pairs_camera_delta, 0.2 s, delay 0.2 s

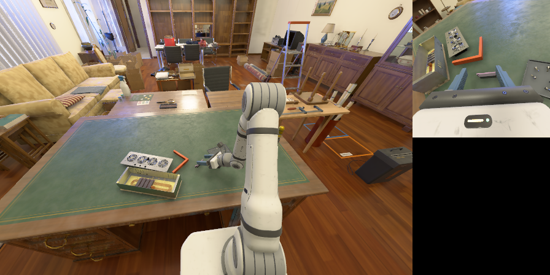R -21 131 814, -79 8 60, 54 -36 76, 66. Base. Camera 709, 0 -75 -66

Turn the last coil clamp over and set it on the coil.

position x=+14 y=+29 z=+16 rotation rx=+7.0 ry=+12.2 rz=-5.2 | base forward=+0 left=+0 turn_left=+0.0
